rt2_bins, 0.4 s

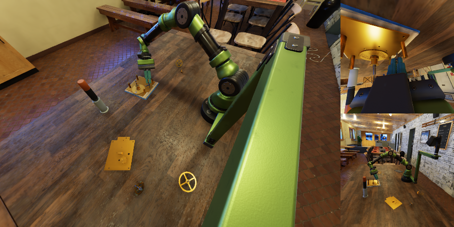R 434 51 56, -42 50 -76, -77 -64 1, 6. Camera 19 441 534, 30 -46 -83, -84 -55 0

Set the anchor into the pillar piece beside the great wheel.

0 128 128 125 128 128 128 255
